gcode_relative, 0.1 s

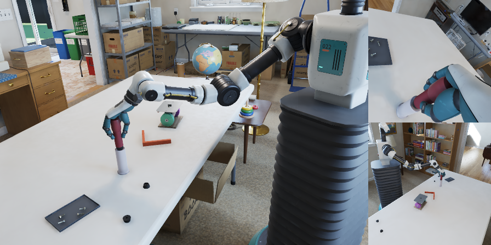R 652 -468 168, 7 1 -100, 86 -51 5, 23, tips 16 29 124, 23 66 126, 6 68 125, -10 43 56, -22 42 51. Base. Camera 1028 495 682, -52 -74 -43, -80 59 -4

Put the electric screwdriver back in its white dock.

G91 G1 X0.0 Y0.0 Z0.0 A0.0 B0.0 C0.0 S27.5
M100 (thumb) 0.1 -2.6 0.0
M100 (index) 0.0 2.3 0.2
M100 (middle) 0.0 2.3 0.1
